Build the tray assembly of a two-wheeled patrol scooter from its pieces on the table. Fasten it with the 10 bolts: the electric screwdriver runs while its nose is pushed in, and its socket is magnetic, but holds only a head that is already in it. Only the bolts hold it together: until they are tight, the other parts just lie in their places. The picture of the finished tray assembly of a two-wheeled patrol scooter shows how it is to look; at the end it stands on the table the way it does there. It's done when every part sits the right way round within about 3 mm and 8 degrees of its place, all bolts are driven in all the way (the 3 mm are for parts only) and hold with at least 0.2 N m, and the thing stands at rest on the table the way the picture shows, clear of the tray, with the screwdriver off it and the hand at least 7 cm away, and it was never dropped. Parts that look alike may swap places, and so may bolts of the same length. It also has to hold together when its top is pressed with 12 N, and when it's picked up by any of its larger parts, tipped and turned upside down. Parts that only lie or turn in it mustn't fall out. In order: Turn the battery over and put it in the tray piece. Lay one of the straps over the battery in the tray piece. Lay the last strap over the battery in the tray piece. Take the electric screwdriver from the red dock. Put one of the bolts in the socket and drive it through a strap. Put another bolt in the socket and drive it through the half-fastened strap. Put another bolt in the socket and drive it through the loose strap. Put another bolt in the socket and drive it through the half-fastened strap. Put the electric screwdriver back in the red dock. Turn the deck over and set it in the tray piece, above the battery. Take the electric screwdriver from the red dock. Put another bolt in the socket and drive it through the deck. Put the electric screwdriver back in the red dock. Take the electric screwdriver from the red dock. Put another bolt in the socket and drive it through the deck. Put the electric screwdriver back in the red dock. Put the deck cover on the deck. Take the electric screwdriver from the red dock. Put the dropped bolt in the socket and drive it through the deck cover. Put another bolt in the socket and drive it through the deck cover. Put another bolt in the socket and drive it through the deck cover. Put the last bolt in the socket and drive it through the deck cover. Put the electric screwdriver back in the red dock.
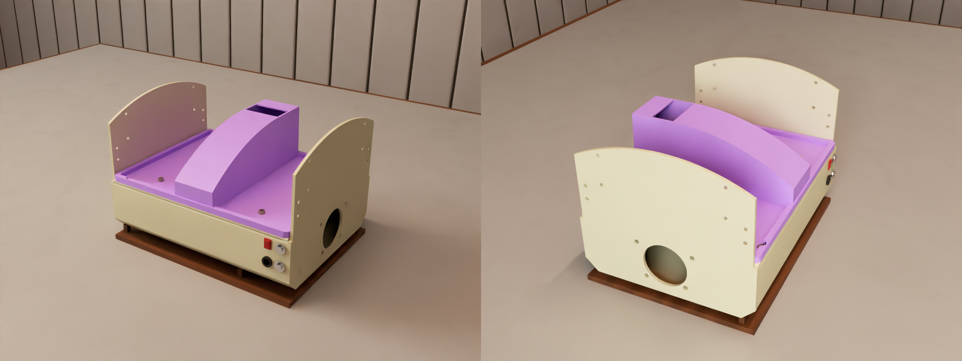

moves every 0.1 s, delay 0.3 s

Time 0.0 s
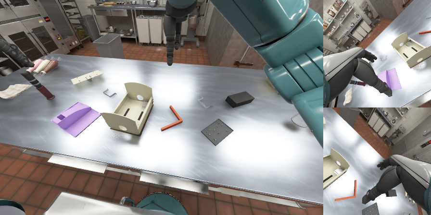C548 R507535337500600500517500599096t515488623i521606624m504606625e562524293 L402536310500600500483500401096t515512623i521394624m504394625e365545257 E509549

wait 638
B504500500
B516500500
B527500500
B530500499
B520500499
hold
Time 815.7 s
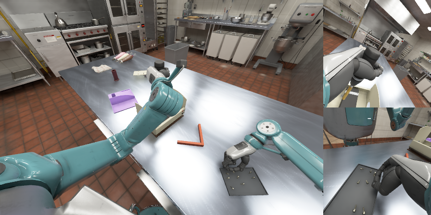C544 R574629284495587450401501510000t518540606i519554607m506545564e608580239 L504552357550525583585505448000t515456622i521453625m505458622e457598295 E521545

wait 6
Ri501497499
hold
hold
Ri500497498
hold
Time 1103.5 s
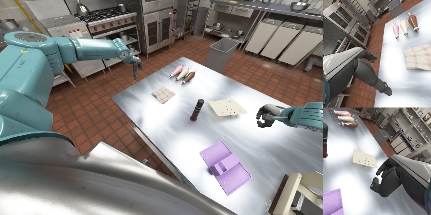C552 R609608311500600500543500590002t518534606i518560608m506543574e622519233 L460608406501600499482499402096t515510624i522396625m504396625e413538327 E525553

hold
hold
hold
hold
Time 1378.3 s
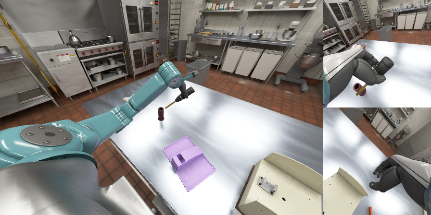C540 R634580285500600500566500575025t515527624i521567625m504567625e596583221 L531580375553585506510501400029t515476624i521433625m504431625e452584330 E541540

L478493506504497483500
L479493506504496483500
L479493506504496483500
L479493506503496483500
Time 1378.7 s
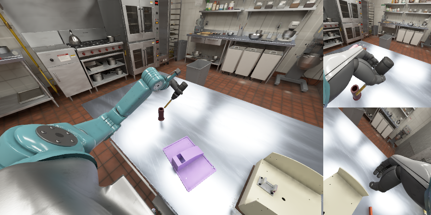C540 R634581285500600500566500575025t515527624i521567625m504567625e597584221 L523576378572568513515502401029t515476624i521433625m504431625e439590324 E541540

L478492507503496483500
L479493507504496483500
L479493507504497483500
L480492507504497483500
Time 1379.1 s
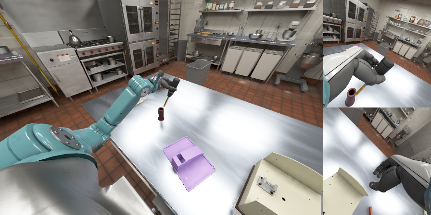C540 R634581285500600500566500575025t515527624i521567625m504567625e596584221 L514573381586547520521503402029t515476624i521433625m504431625e430597315 E541540

L480492506504496483500e498511480
L481494505503496484500t503485496
L484495504503497487500
L489496503502498490500
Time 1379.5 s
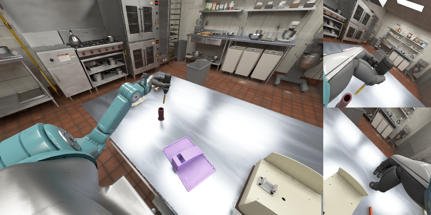C540 R634581285500600500566500575025t515527624i521567625m504567625e596584221 L505568385594522526527502404029t515476624i521433625m504431625e427603305 E541540

L495497502
L498499501500499498500
hold
hold
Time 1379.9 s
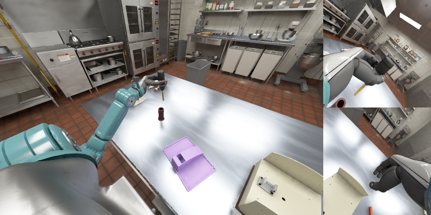C540 R634581285500600500566500575025t515527624i521567625m504567625e596584221 L499566387595502531531500405029t515476624i521432625m504431625e427606298 E541540

hold
hold
hold
hold
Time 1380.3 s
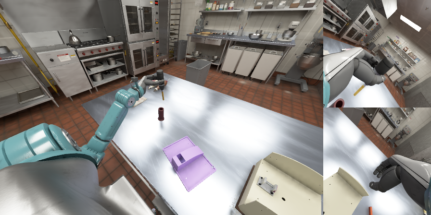C540 R634581285500600500566500575025t515527624i521567625m504567625e596584221 L498565387595500532532499405029t515476624i521432625m504431625e428607298 E541540

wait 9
Lt503485497
hold
hold
hold
hold
hold
hold
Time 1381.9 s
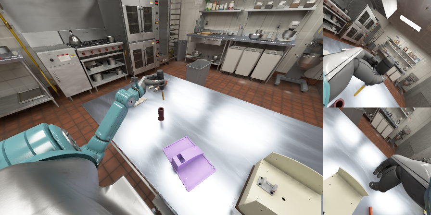C540 R634581285500600500566500575025t515527624i521567625m504567625e596584221 L498565387595500532532499405029t516476624i521432625m504431625e428607298 E541540

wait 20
Lm500506498
hold
hold
hold
hold
hold
hold
Lt502485496
hold
hold
hold
hold
hold
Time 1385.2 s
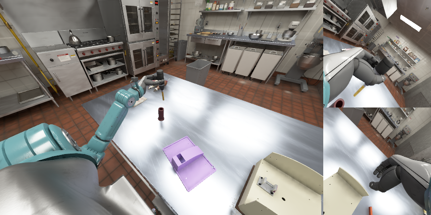C540 R634581285500600500566500575025t515527624i521567625m504567625e596584221 L498565387595500532532499405029t516476624i521432625m504431625e428607298 E541540

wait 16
Lt501485497
hold
hold
Lt502485496
Li500508498
Lt503485496
hold
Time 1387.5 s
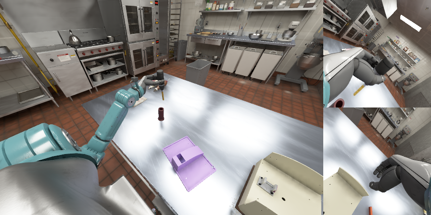C540 R634581285500600500566500575025t515527624i521567625m504567625e596584221 L498565387595500532532499405029t515477624i521433625m504431625e428607298 E541540

hold
L500503499500500501500
L500510500500500503500
L500516500499500504500
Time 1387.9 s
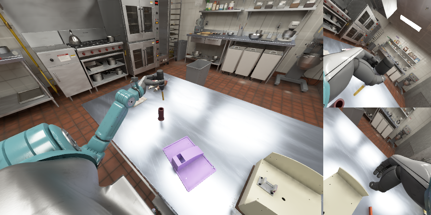C540 R634581285500600500566500575025t515527624i521567625m504567625e596584221 L498565387595500532532499405029t515476624i521432625m504431625e428607298 E541540

L500518500499500504500
L500518499499500505500
L500518499499500505500
L500519499499500504500
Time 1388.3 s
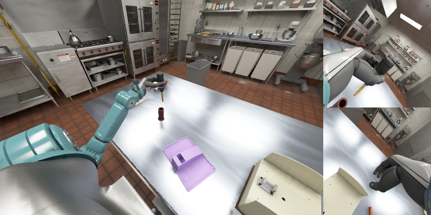C540 R634581285500600500566500575025t515527624i521567625m504567625e596584221 L498570387595504532532500405029t516476624i521432625m504431625e427607297 E541540

L501521499
L500525499499500501500
L499528499
L499532498
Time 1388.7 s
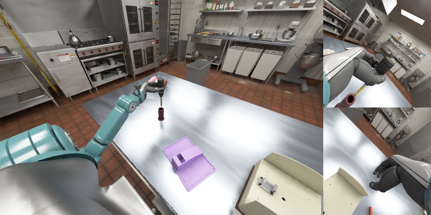C540 R634581285500600500566500575025t515527624i521567625m504567625e596584221 L498578387594511532532501405029t516476624i521432625m504431625e425607294 E541540

L501533498
L502529499
L501522500
L499514500
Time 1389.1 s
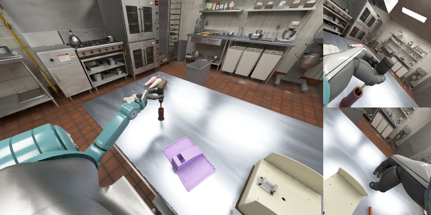C540 R634581285500600500566500575025t515527624i521567625m504567625e596584221 L498590387594512532532500405029t516476624i521432625m504431625e425609289 E541540

L499506500500500501500
hold
hold
hold
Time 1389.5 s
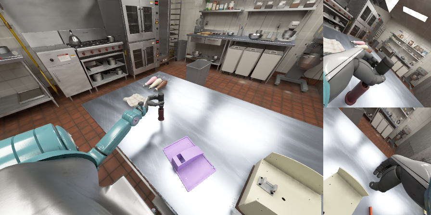C540 R634581285500600500566500575025t515527624i521567625m504567625e596584221 L498601387594511532532500405029t516476624i521432625m504431625e425609287 E541540

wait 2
L500500500
L500502501
L500504501
L499505500
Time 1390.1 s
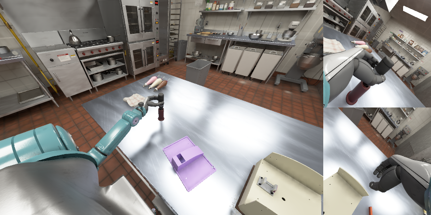C540 R634581285500600500566500575025t515527624i521567625m504567625e596584221 L498601387594512532532501405029t516476624i521432625m504431625e424609287 E541540

L499505500
L499505500
L499505500
L500505499
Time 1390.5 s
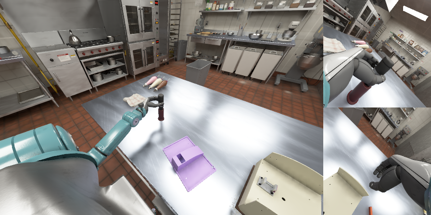C540 R634581285500600500566500575025t515527624i521567625m504567625e596584221 L498603387594512532532501405029t516476624i521432625m504431625e424609287 E541540

L500504499
L499506500
L500499500
Lt500485497i499509498
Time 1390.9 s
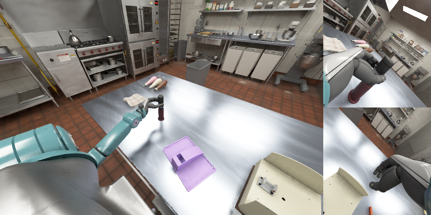C540 R634581285500600500566500575025t515527624i521567625m504567625e596584221 L498605387594512532532501405029t516476624i521432625m504431625e424609287 E541540

hold
hold
hold
hold
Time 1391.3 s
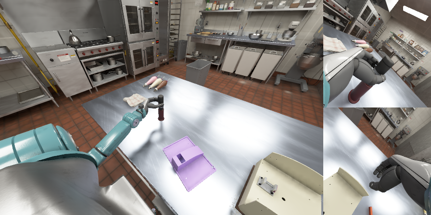C540 R634581285500600500566500575025t515527624i521567625m504567625e596584221 L498605387594512532532501405029t516476624i521432625m504431625e424609287 E541540

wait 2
Lt500493499i500505499m500503499
Lt501500500i500501500m500501500
Lt500501500i500499500m500499500
Lt500501500i500498500m500498500
Lt500501500i500498500m500498500
Lt500502500i500497500m500497500
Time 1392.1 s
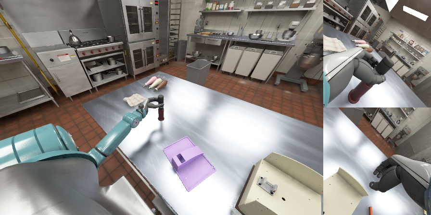C540 R634581285500600500566500575025t515527624i521567625m504567625e596584221 L498605387594512532532501405031t516477624i521432626m504431625e424609287 E541540

Lt500508500i500491500m500492500
Lt500513500i500486500m500487500
Lt499516500i500483500m500484500
hold
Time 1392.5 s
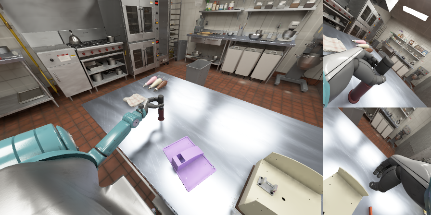C540 R634581285500600500566500575025t515527624i521567625m504567625e596584221 L498605387594512532532501405034t516479624i521430626m504429625e424609287 E541540

hold
hold
Lm500499500
hold
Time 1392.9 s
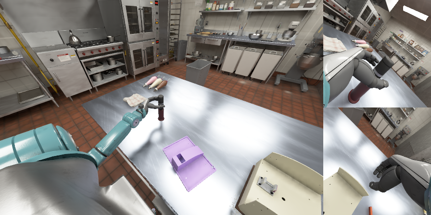C540 R634581285500600500566500575025t515527624i521567625m504567625e596584221 L498605387594512532532501405068t515495625i521411626m504412626e424609287 E541540

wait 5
L500496500
L499486500
L500473500
L501463499
L501458500
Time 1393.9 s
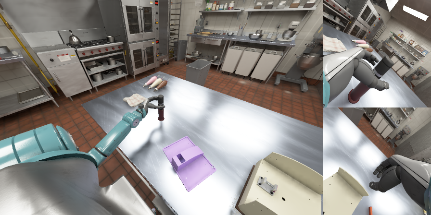C540 R634581285500600500566500575025t515527624i521567625m504567625e596584221 L498605387594512532532501405072t515497624i521410626m504410625e424609287 E541540

L501457501
L500462502
L499471501
L500481500e497495510
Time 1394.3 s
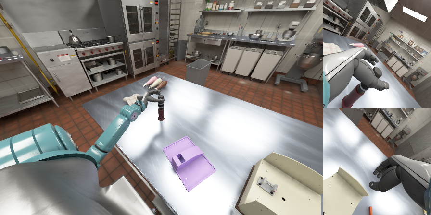C540 R634581285500600500566500575025t515527624i521567625m504567625e596584221 L498590387594512532532501405072t515497624i521410626m504410625e425609290 E541540

L500491500
hold
hold
hold
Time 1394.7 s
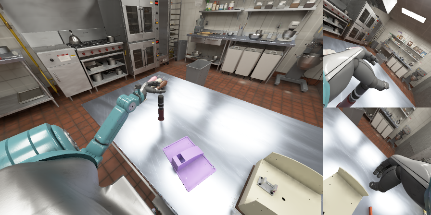C540 R634581285500600500566500575025t515527624i521567625m504567625e596584221 L498577387594512532532500405072t515497624i521410626m504410625e426607295 E541540

hold
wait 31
L494504500500501501500t500506500i500494500m500494500
L484512499499503504500t500511500i500488500m500488500
L474520498498504507500t500512499i500491500m500487500
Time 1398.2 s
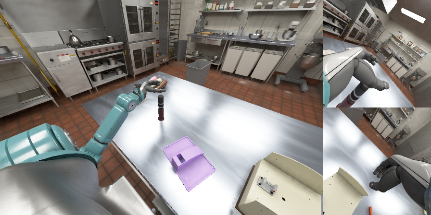C540 R634581285500600500566500575025t515527624i521567625m504567625e596584221 L498576387594512532532501405072t515497624i521410626m504410625e425607296 E541540

L469527498498506509500i500493499
L474534498498507510500
L485540499498506509500
L495539500498504507500
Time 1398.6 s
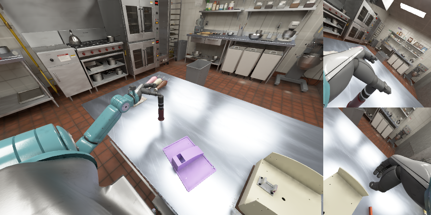C540 R634581285500600500566500575025t515527624i521567625m504567625e597584221 L490583387594520527527501404096t515509624i521398626m504397626e416603294 E541540

L499532500
L500521500
hold
L500502500
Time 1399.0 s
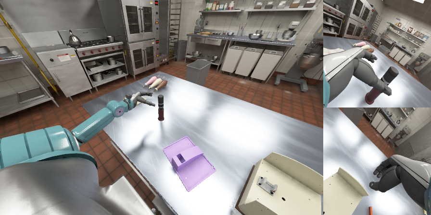C540 R634581285500600500566500575025t515527624i521567625m504567625e596584221 L484599386593531519520501402096t515510624i521396625m504396626e403593294 E541540

hold
hold
hold
hold
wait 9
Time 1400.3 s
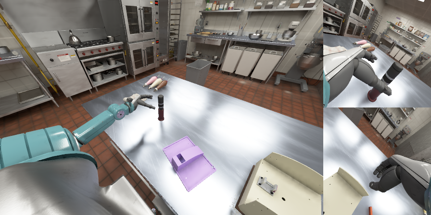C540 R634581285500600500566500575025t515527624i521567625m504567625e596584221 L484603386593531519520501402096t515510624i521396625m504396626e403593293 E541540

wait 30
L505501501
L516503503500500499500
L526504504500500498500
L531505505500500498500
L533505505
L534505505
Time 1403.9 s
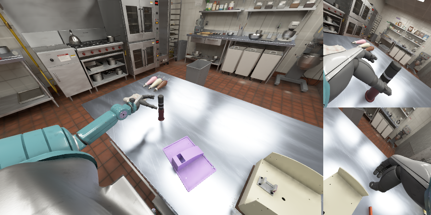C540 R634581285500600500566500575025t515527624i521567625m504567625e597584221 L489604387593530519520501402096t515510624i521396625m504396626e406596294 E541540

L532504504t500493501i500507501m500504500
L526504503m500510500
L520503503t500494500i500506500m500504500
L515503502t500496500i500504500m500504500
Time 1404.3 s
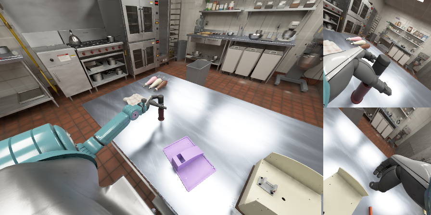C540 R634581285500600500566500575025t515527624i521567625m504567625e596584221 L503606389594529519520501402096t515510624i521396625m504396626e419603297 E541540

L511502501t500496501m500501500
Lt501483501i500510501m500507500
Lt501471500i500518501m500511500
Lt501471498i499518500m500511499
